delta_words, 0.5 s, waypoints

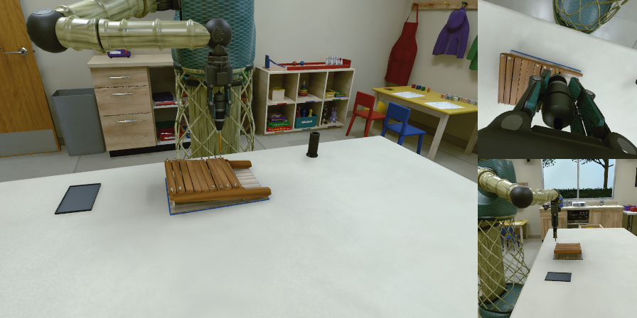R -60 284 928, 1 100 0, 96 -1 28, 35. Base. Camera 517, 1 45 89, 100 -2 0

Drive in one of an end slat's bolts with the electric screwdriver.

R right 2 down 12 near 9 tipaway 0 close 10 B500500500
